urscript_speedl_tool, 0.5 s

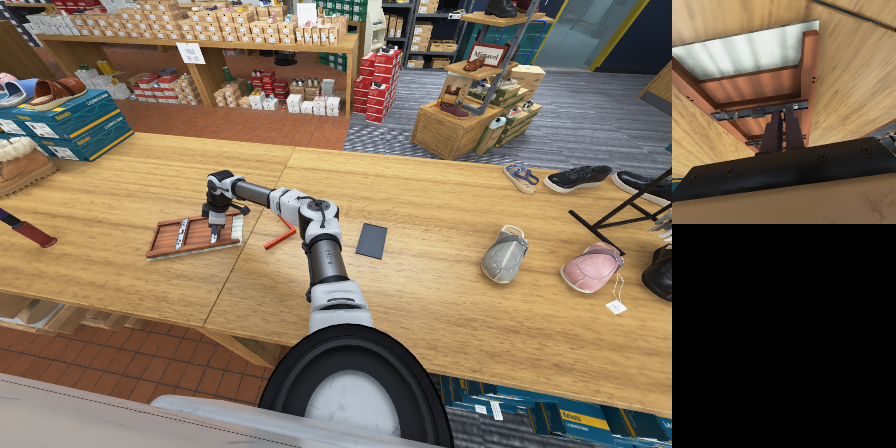R -441 636 508, -44 89 -10, 29 3 -96, 6. Base. Head 9 50. Camera 692, 0 77 64, 100 0 0

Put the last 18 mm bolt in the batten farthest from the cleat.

speedl(in_tool([0.005, 0.004, 0.007, 0.00, 0.00, 0.00]), a=5)
rq_move(255)
set_base([0.000, 0.000, 0.000])
set_head([0.00, 0.00])
